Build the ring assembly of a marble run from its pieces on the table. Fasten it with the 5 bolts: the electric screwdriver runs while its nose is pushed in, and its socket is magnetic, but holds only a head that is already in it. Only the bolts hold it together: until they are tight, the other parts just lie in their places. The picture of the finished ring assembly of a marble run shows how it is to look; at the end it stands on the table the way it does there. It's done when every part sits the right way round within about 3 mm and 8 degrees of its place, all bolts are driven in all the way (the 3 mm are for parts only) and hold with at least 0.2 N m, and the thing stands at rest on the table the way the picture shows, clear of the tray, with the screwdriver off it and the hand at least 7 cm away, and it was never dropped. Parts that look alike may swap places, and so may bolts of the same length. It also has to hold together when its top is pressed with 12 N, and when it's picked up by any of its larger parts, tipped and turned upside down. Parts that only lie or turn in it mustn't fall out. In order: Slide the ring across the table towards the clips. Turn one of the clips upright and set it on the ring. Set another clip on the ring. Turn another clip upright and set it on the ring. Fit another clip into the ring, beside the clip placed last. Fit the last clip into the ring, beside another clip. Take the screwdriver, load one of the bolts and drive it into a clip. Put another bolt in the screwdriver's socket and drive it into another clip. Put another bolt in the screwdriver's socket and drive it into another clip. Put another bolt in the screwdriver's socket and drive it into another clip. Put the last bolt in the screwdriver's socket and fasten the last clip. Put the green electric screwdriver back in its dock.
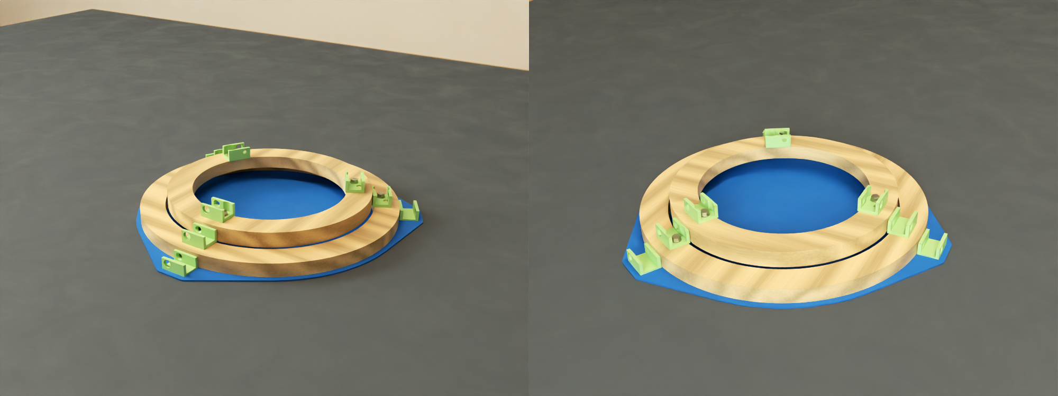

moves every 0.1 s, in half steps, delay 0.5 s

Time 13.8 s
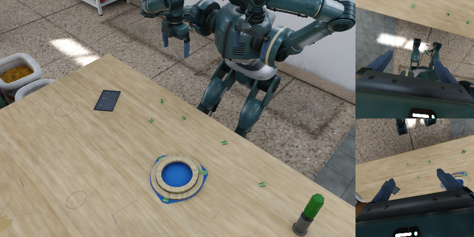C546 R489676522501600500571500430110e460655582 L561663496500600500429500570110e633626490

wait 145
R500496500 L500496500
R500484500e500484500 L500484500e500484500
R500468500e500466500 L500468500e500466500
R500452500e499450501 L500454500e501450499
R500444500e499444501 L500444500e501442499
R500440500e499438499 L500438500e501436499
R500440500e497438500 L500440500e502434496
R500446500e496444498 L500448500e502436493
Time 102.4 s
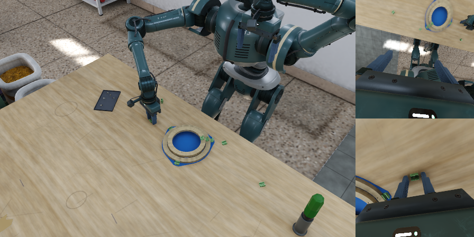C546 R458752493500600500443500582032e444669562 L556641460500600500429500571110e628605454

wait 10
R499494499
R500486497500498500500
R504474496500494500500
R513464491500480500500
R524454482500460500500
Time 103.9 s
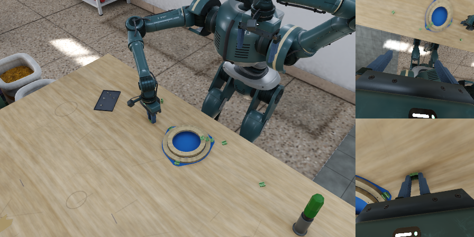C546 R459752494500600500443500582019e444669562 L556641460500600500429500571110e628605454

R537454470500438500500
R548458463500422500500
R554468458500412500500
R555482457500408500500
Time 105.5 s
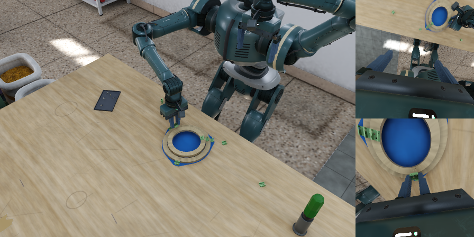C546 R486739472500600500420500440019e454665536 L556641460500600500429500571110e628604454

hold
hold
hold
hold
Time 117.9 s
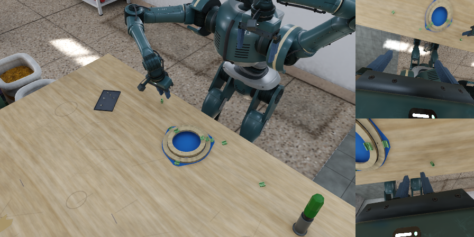C546 R474722507523595520433501574029e443656568 L556641460500600500429500571110e628605454

R487574528501546492500
R492576521500532494500
R495562512500518497500
R495542507499508499500
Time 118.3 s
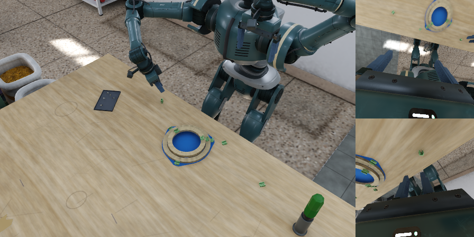C546 R470727520541591506485500599029e443660590 L556641460500600500429500571110e628605454

R497524503500504500500
R500510500
hold
R500500500
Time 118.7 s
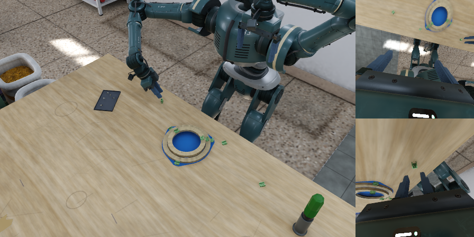C546 R468741525546589496510499600029e444666598 L556641460500600500429500571110e628605454

hold
hold
hold
hold
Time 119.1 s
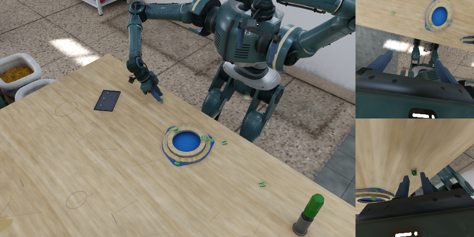C546 R468745525546589495512499599029e444667597 L556641460500600500429500571110e628605454

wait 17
R500502500
R500506500
R500510500
R500512500500502500500
R500514500
R500514500500502500500
R500512500500502500500
R500510500
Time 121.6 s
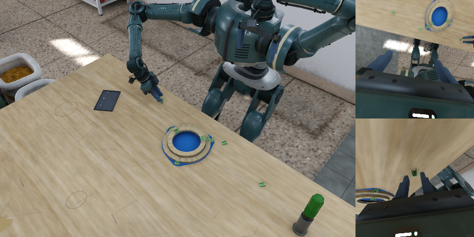C546 R468746525546589495512500599029e444668597 L556641460500600500429500571110e628605454

R500510500500502500500
R500510500
R500508500
R500506500
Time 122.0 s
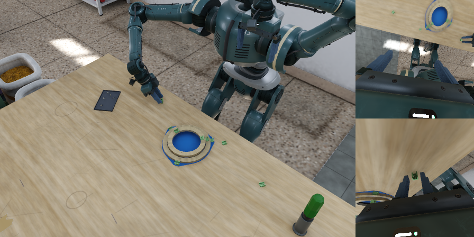C546 R468748525546588494513499599029e444669597 L556641460500600500429500571110e628605454

R499504501
R500504500
R500506500
R500508500
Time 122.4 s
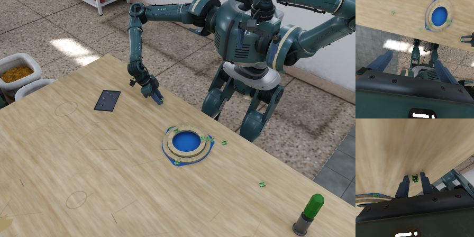C546 R468750525546588494514499599029e444669596 L556641460500600500429500571110e628605454

R500500500
hold
hold
hold
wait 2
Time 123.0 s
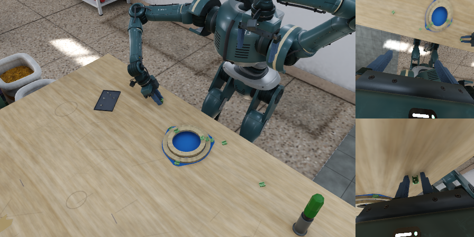C546 R468751525546588494514500599029e444670596 L556641460500600500429500571110e628605454

R500500500500500500471
hold
hold
hold
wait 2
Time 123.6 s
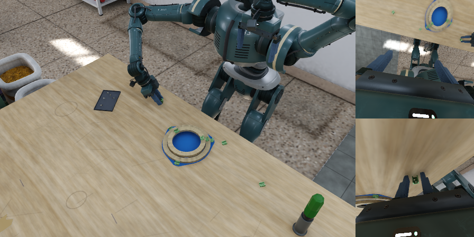C546 R468751525546589494514499599029e444670596 L556641460500600500429500571110e628605454

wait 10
R500496500
R500488500
R500478500
R501470499500500503500
R499468496501500510500
R498474491503500524500
